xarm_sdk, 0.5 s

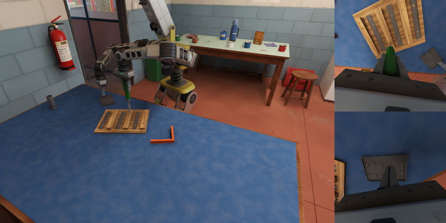R 419 -308 49, 8 7 -99, -20 -98 -9, 2. L 409 24 208, 1 1 -100, 17 -98 -1, 28. Base. Camera 977 959 734, -59 -60 -55, -71 70 -1
right.set_servo_cartesian([419.4, -308.3, 49.4, -174.9, -3.5, -11.9])
right.set_gripper_position(14)
left.set_servo_cartesian([409.4, 23.7, 207.9, -179.6, -0.4, 10.0])
left.set_gripper_position(214)
base.move(0.0, 0.0, 0.0)

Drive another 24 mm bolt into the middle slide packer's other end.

right.set_servo_cartesian([421.8, -252.9, 64.2, -155.5, -24.1, 8.9])
right.set_gripper_position(0)
left.set_servo_cartesian([409.8, 23.5, 198.1, -179.6, -0.4, 9.9])
left.set_gripper_position(0)
